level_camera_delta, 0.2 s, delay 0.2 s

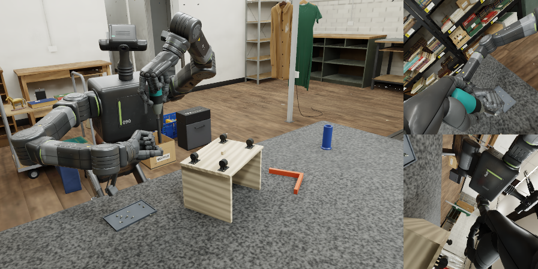R -139 385 899, 88 22 43, -44 -2 90, 0, tips 18 39 106, 20 51 107, 7 44 66, -10 42 59, -21 41 54. L -144 222 890, -1 100 1, 85 0 53, 29, tips 17 -23 124, 24 -67 125, 7 -67 125, -10 -43 56, -22 -42 51. Base. Camera 600, -2 35 94, 100 4 0

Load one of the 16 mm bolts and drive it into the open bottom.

R500502500500500500500t500503499i500497498r500500500l500500500 L499500500500506500485t503473491i498515495m499512496r500500500l501501500 B500500500
